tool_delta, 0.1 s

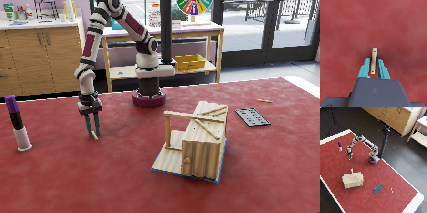R -277 553 886, 0 100 0, 88 0 47, 19. Camera 570, -1 45 90, 100 2 0

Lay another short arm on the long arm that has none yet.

R501501504500500500500
